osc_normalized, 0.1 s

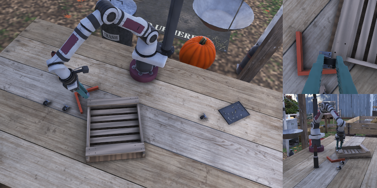R 337 -192 116, -20 26 -95, 82 57 -1, 22. Camera 806 200 986, -54 -13 -83, -33 94 7

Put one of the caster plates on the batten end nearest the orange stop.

[0.019, 0.068, -0.016, 0.008, 0.001, -0.067, 1.00]
